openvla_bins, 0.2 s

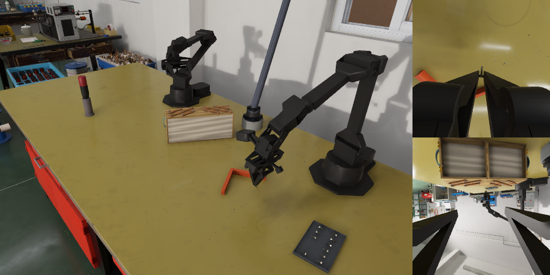R -111 -285 1367, 32 73 -60, 94 -15 32, 66. L 153 138 919, -23 82 53, -70 24 -67, 6. Camera 664, 1 -86 -50

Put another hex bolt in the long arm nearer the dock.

128 128 128 128 128 128 255 105 106 147 138 125 144 0
